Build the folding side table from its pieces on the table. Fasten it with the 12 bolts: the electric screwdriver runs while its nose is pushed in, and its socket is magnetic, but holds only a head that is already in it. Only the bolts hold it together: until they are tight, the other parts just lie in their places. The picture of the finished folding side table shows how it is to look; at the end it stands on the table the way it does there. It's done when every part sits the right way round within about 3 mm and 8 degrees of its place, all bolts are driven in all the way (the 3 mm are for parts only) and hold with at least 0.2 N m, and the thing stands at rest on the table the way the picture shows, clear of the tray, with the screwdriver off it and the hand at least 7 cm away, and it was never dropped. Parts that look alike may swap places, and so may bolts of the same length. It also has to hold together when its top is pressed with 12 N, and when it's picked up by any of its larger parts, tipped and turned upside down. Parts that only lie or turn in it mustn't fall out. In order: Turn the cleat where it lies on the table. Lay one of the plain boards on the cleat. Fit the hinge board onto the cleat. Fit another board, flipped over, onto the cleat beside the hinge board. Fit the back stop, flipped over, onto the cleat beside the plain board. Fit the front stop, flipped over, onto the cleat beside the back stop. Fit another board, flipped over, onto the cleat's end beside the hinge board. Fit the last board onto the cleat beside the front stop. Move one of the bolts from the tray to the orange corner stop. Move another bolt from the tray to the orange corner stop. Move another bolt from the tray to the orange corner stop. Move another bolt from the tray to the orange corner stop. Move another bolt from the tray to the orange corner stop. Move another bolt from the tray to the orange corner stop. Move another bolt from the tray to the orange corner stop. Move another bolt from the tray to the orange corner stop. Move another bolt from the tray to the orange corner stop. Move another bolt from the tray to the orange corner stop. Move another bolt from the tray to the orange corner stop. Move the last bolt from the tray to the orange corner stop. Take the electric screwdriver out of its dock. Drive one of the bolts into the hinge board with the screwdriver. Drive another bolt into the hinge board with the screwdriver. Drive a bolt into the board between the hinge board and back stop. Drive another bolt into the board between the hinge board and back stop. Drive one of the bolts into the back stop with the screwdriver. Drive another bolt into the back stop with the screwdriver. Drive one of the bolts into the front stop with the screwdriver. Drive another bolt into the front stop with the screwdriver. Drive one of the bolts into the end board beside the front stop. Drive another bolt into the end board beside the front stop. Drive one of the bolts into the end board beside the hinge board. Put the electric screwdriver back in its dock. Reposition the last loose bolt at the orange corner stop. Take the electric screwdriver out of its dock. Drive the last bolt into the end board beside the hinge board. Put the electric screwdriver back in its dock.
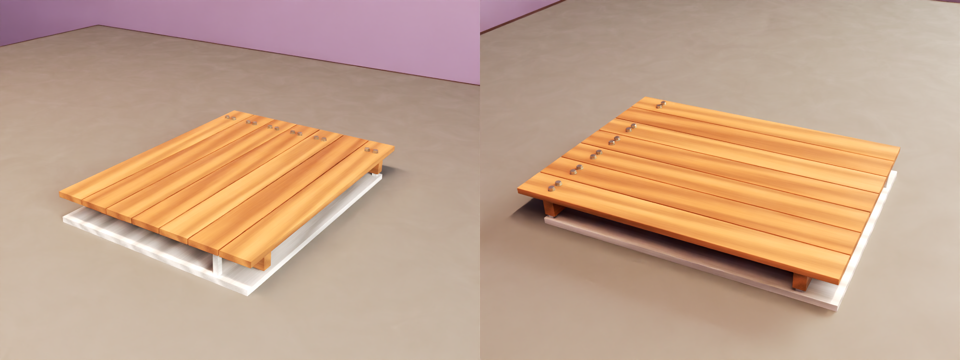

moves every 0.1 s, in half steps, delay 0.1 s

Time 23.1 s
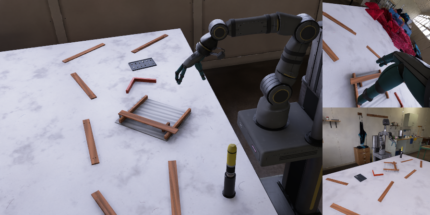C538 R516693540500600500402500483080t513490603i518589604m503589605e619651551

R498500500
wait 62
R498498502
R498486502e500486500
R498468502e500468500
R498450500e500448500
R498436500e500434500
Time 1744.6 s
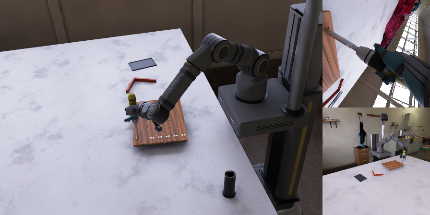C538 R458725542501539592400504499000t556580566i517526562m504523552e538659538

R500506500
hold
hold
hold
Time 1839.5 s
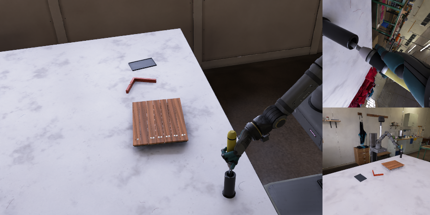C538 R537721471417547529470506405000t553582566i518548580m504538572e639646506

R498408506i500496495m500498493
R498408506i501496495
R499412508i501496495m500499493
R500422506m500499493
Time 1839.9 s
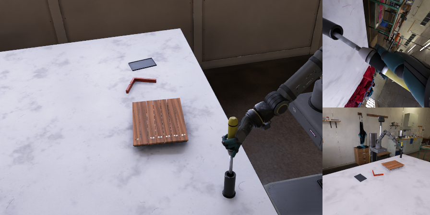C538 R537707472417547529470506405000t553582566i518545579m504536571e643641511

R500440504i501496494
R500460504m500499493
R498478502i501496494m500499493
Rm500499493
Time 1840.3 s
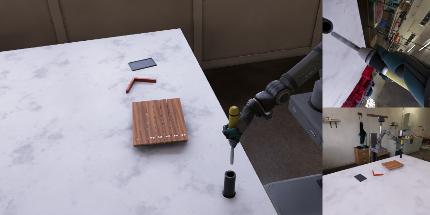C538 R537700472417547529470506405000t553582566i518543578m505534569e646639514

R498494502i500497494m500500492
Ri500497494m500500492
Ri500497494
Rm500500492
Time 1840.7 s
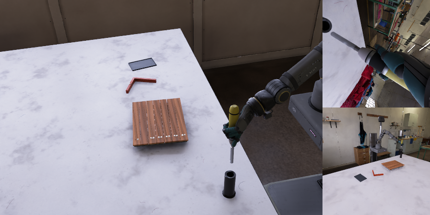C538 R537699472417547529470506405000t553582566i518541578m505533568e646639513

Ri500497493
hold
Ri500497493m500500492
hold
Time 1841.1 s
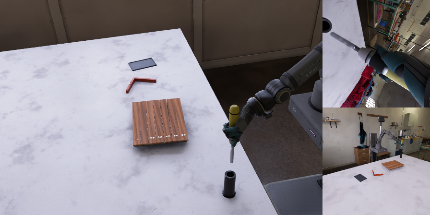C538 R537699472417547529470506405000t553582566i518540577m505531567e646639513

Ri500497493
Rm499501492
Ri500497493
Rm500501492
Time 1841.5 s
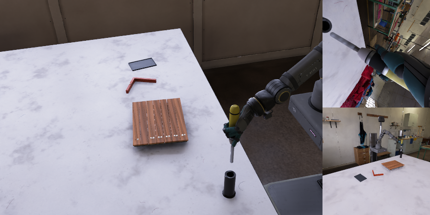C538 R537699472417547529470506405000t553581567i518539577m505530566e646639513

hold
Ri500497493m500501492
hold
Rm499501492
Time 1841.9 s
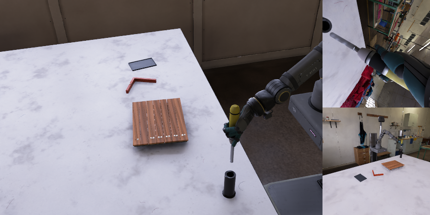C538 R537699472417547529470506405000t553581567i518537576m505530566e646639513

Ri500497493m499501491
hold
Rt501499500i500498492
Ri500498492
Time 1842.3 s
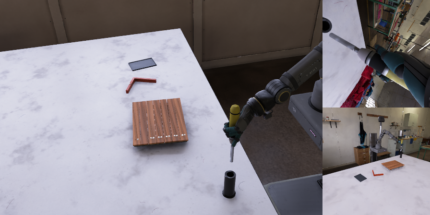C538 R537699472417547529470506405000t553581567i518536576m504529565e646639513

hold
Rm500501491
Ri500498492
hold
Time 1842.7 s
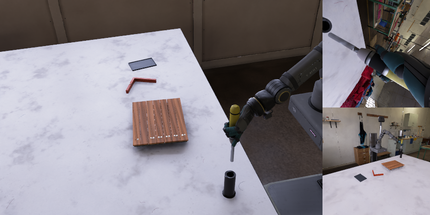C538 R537699472417547529470506405000t553581566i518536575m505528564e646639513

Ri500498492
hold
hold
Ri500498492
Rm500502491
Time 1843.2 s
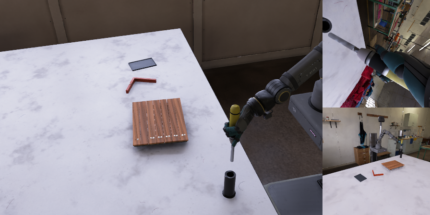C538 R537699472417547529470506405000t553581566i518535575m505528564e646639513

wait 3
Rm499502491
hold
hold
Ri500498492
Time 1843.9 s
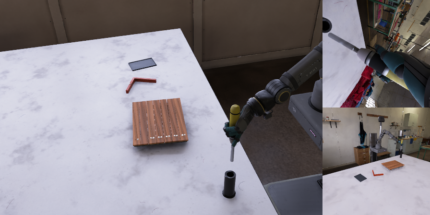C538 R537699472417547529470506405000t553581566i518534574m504527563e646639513

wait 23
R500496502
R500488502
R500480502
R500468502
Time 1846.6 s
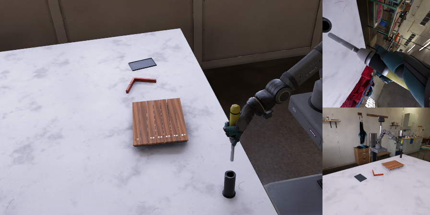C538 R537698472417547529470506405000t553581566i518534574m504527563e646638514

R500462502
R500462502
R500468502
hold
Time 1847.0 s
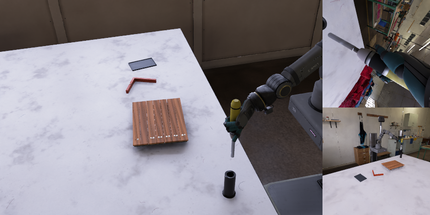C538 R537694472417547529470506405000t553581566i518534574m504527563e648638514

R500488502
R498494502
hold
hold
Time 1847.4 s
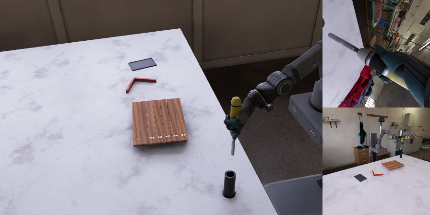C538 R537692472417547529470506405000t553581566i518534574m504527563e649638515

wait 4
B503500500
B511498500
B523496500
B535494500
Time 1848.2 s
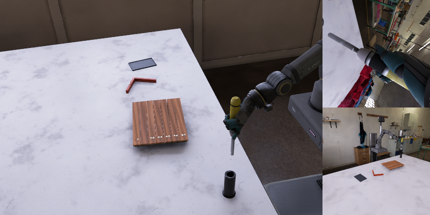C538 R536692472416547529470506405000t553581566i518534574m504527563e647638514

B546492500
B555490499
B562489499
B567488499
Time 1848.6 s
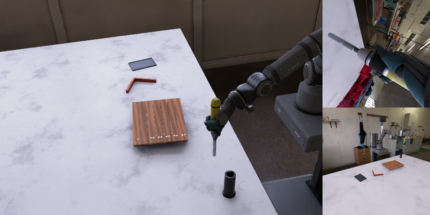C538 R515692472417547529470506405000t553581566i518534574m504527563e623638514

B570488500
B570488500
B567489500
B562489499
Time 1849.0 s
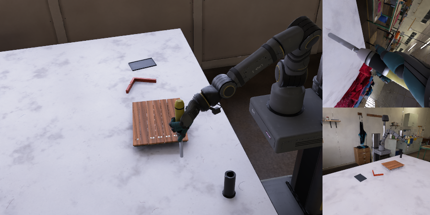C538 R486692472417547529470506405000t553581566i518534574m504527563e595638514

B555490499
B546492500
B535494500
B522496500
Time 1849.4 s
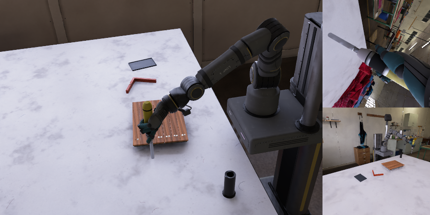C538 R465692472417547529470506405000t553581566i518534574m504527563e576638514

B510498500
hold
hold
hold
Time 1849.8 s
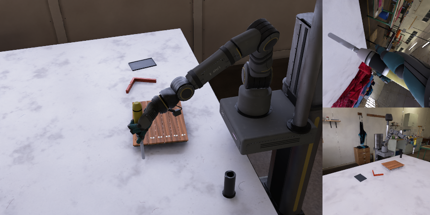C538 R461692472417547529470506405000t553581566i518534574m504527563e573638514

hold
hold
hold
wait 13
Re495496508
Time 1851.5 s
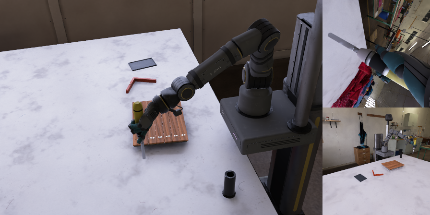C538 R461692472417547529470506405000t553581566i518534574m504527563e573638514

hold
Re489494517
hold
Re487494519
